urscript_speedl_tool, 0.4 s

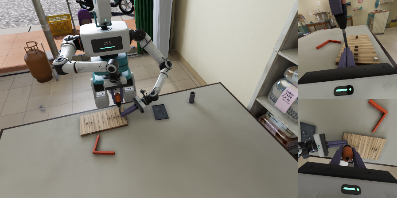R -207 809 900, -1 100 0, -95 0 -30, 38. L -198 943 907, -85 24 -47, -49 0 87, 2. Base. Camera 1761, -1 66 75, 100 2 0

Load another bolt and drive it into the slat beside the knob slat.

speedl(in_tool([0.003, 0.004, 0.000, 0.01, 0.01, 0.66]), a=5) # right
rq_move(200) # right
speedl(in_tool([0.000, 0.000, 0.000, 0.00, 0.00, 0.00]), a=5) # left
rq_move(254) # left
set_base([0.000, 0.000, 0.000])
